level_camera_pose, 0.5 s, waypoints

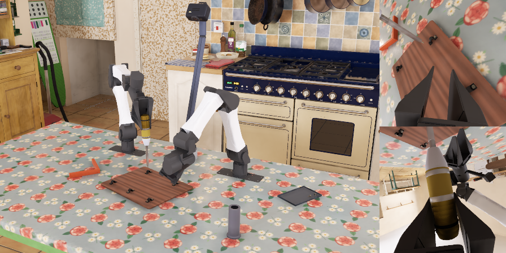R -189 615 1826, 34 45 -83, 93 -1 37, 36. L -90 760 1747, -50 63 59, 78 62 0, 29. Camera 1600, 0 32 95, 100 1 0
R453654707534545417593499537036 L478690687450563559578562500029

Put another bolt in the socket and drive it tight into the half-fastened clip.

R452660709534545417593499537026 L479691691457571555543570443040
